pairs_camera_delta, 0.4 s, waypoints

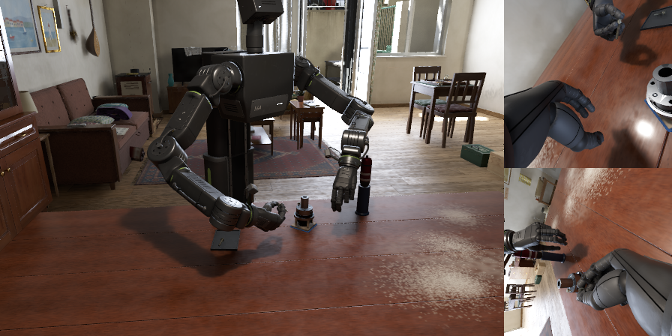R 75 110 1078, 35 -34 87, 74 67 -3, 2, tips 12 31 105, 20 45 106, 5 45 105, -8 35 52, -18 33 47. L 261 112 1129, 2 94 33, 43 -30 85, 30, tips 12 -18 104, 20 -61 105, 5 -61 105, -8 -34 55, -18 -33 50. Base. Camera 582, -1 -94 -33

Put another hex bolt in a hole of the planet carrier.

R: position x=+51 y=-5 z=+24 rotation rx=+10.3 ry=-14.7 rz=+22.9 grip=-1 thumb thumb_x=+0 thumb_y=+5 thumb_z=-2 index index_x=+0 index_y=-2 index_z=-1 middle middle_x=+0 middle_y=-2 middle_z=-1 ring ring_x=+0 ring_y=+0 ring_z=+0 little little_x=+0 little_y=+0 little_z=+0 | L: position x=+0 y=+0 z=+0 grip=+1 thumb thumb_x=+0 thumb_y=+0 thumb_z=+0 index index_x=+0 index_y=+0 index_z=+0 middle middle_x=+0 middle_y=+1 middle_z=-1 ring ring_x=+0 ring_y=+0 ring_z=+0 little little_x=+0 little_y=+0 little_z=+0 | base forward=+0 left=+0 turn_left=+0.0
